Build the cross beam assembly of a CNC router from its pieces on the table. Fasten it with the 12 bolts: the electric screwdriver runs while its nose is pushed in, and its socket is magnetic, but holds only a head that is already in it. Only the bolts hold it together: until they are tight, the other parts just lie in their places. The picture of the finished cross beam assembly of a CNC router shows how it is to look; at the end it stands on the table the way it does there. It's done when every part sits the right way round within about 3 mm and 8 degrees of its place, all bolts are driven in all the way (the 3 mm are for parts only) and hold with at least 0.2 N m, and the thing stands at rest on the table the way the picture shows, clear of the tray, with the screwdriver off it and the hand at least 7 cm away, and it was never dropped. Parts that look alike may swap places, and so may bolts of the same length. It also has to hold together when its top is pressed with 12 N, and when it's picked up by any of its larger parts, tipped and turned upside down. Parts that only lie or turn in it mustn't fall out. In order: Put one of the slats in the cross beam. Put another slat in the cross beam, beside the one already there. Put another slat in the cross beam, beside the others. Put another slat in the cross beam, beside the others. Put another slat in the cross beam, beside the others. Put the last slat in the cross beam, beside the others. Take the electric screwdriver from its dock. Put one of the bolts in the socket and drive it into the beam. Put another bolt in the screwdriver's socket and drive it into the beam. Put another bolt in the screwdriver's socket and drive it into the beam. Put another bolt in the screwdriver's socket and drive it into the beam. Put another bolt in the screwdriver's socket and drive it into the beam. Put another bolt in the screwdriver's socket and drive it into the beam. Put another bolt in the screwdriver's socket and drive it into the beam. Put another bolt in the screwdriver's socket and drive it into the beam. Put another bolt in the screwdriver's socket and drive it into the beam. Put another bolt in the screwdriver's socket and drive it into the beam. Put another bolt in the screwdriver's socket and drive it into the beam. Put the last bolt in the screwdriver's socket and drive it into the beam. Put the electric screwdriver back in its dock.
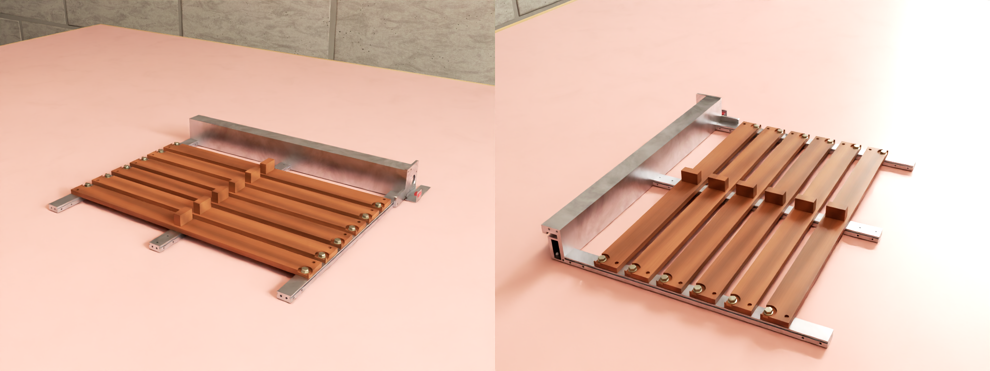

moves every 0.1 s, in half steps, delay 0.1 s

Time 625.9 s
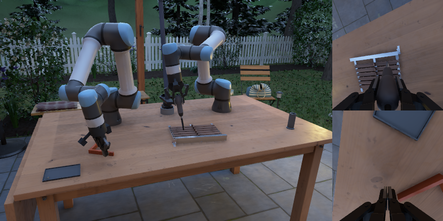C519 R435643507517597517429500570001 L517599567517598497401517500034

R587506552537468471500 L427490444499500510500
R586504554539468474500 L427488444499500512500
R586504556540466476500 L426490446499500510500
R587504558541466481500 L429492449499500510500
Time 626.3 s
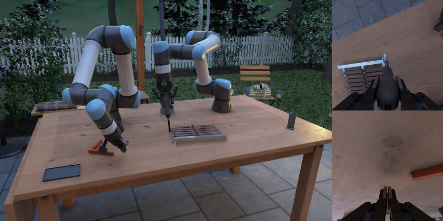C519 R454644519528584546414500551001 L501597555510599497401510500034

R589504559540468482500 L433496452499502510500
R584502555540472484500 L442498456499502510500
R570502547536476490500 L454502466500500506500
R552504536527480493500 L469504477
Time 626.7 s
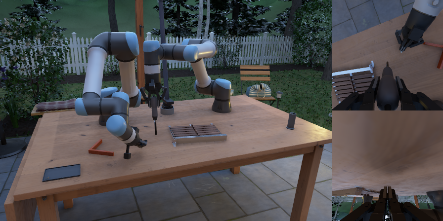C519 R473645531523564573404500530001 L486596545503600497400504500034

R535502523518486495500 L484506489499500504500
R519500512511494497500 L493502494
R509500505 L499500498
hold
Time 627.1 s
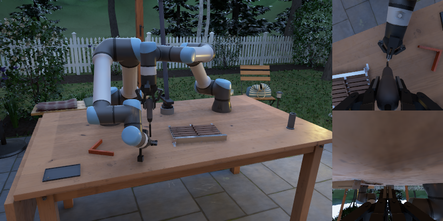C519 R481645537516552584402500519001 L482597541501600496400501500034

hold
R500500500
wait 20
L501502498
L499506498
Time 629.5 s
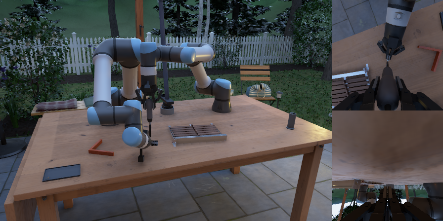C519 R481645537517551584402500519001 L482598541501600496400501500034

L499508498
L499508498
R500498500 L499508496
L501506496
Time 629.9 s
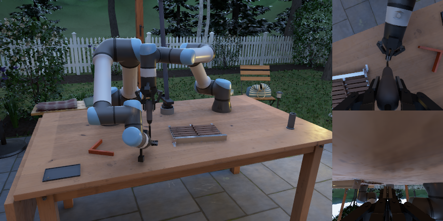C519 R481645537517551584402500519001 L482600541501600496400501500034

L501504498
hold
hold
L500500500
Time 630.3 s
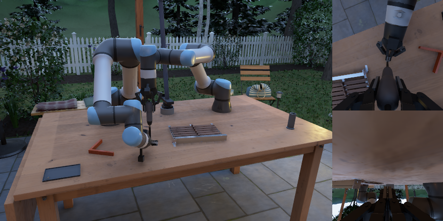C519 R481645537517551584402500519001 L482601540501600496400501500034

hold
L500502500
hold
L500498500
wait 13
L498500501
L496500501
